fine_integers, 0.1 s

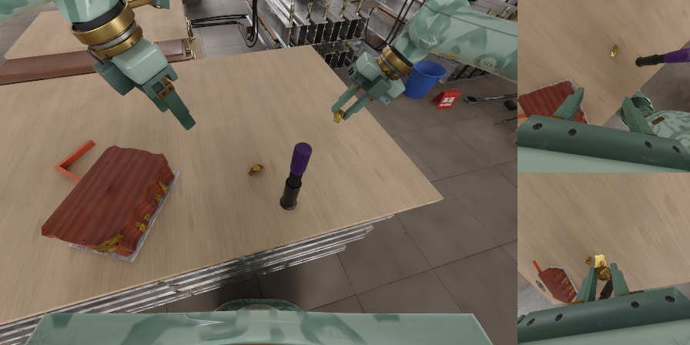R 582 -210 192, 1 47 -88, -20 -86 -46, 25. L 455 150 292, 10 -20 -98, -68 -73 8, 70. Base. Head 0 56. Camera 168 0 527, 56 0 -83, 0 -100 0
58171,-20956,19186,-26417,2751,560,2478,45468,14965,29160,27809,-10732,2447,6969,0,0,0,7,9780

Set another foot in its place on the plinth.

59023,-17443,22318,-25281,1602,432,1872,45641,11190,29094,26450,-13247,3208,7230,1,-22,-6,25,9765
